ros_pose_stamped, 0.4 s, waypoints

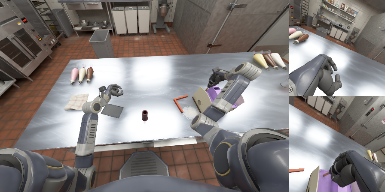R 533 -502 198, 6 1 -100, 94 -34 6, 27, tips 16 27 124, 24 69 125, 7 69 125, -10 40 59, -21 40 53. L 543 112 167, 36 -79 -49, -91 -42 0, 4, tips 17 -33 107, 18 -60 108, 6 -43 74, -10 -41 66, -22 -39 59. Base. Camera 106 -6 675, 59 -4 -80, -7 -100 0
right_pose: {position: {x: 0.5334, y: -0.5023, z: 0.1976}, orientation: {x: 0.819, y: 0.572, z: 0.027, w: 0.015}}
right_gripper: {position: 0.0274}
right_thumb: {thumb_x: 0.0157, thumb_y: 0.0269, thumb_z: 0.1239}
right_index: {index_x: 0.0241, index_y: 0.0693, index_z: 0.1251}
right_middle: {middle_x: 0.0066, middle_y: 0.0693, middle_z: 0.1245}
right_ring: {ring_x: -0.0097, ring_y: 0.0400, ring_z: 0.0589}
right_little: {little_x: -0.0209, little_y: 0.0395, little_z: 0.0535}
left_pose: {position: {x: 0.5434, y: 0.1125, z: 0.1669}, orientation: {x: 0.729, y: -0.465, z: 0.423, w: 0.272}}
left_gripper: {position: 0.0036}
left_thumb: {thumb_x: 0.0171, thumb_y: -0.0334, thumb_z: 0.1066}
left_index: {index_x: 0.0183, index_y: -0.0604, index_z: 0.1078}
left_middle: {middle_x: 0.0058, middle_y: -0.0435, middle_z: 0.0739}
left_ring: {ring_x: -0.0101, ring_y: -0.0405, ring_z: 0.0660}
left_little: {little_x: -0.0216, little_y: -0.0391, little_z: 0.0594}
base: {forward: 0.0000, left: 0.0000, turn_left: 0.000}

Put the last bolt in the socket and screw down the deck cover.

right_pose: {position: {x: 0.5334, y: -0.5023, z: 0.2116}, orientation: {x: 0.819, y: 0.573, z: 0.026, w: 0.011}}
right_gripper: {position: 0.0130}
right_thumb: {thumb_x: 0.0187, thumb_y: 0.0577, thumb_z: 0.1117}
right_index: {index_x: 0.0218, index_y: 0.0535, index_z: 0.1206}
right_middle: {middle_x: 0.0060, middle_y: 0.0544, middle_z: 0.1186}
right_ring: {ring_x: -0.0098, ring_y: 0.0406, ring_z: 0.0577}
right_little: {little_x: -0.0211, little_y: 0.0411, little_z: 0.0512}
left_pose: {position: {x: 0.5434, y: 0.1122, z: 0.1669}, orientation: {x: 0.729, y: -0.465, z: 0.423, w: 0.272}}
left_gripper: {position: 0.0033}
left_index: {index_x: 0.0181, index_y: -0.0605, index_z: 0.1078}
left_middle: {middle_x: 0.0057, middle_y: -0.0436, middle_z: 0.0742}
left_ring: {ring_x: -0.0102, ring_y: -0.0403, ring_z: 0.0653}
left_little: {little_x: -0.0215, little_y: -0.0393, little_z: 0.0591}
base: {forward: 0.0000, left: -0.0002, turn_left: 0.000}
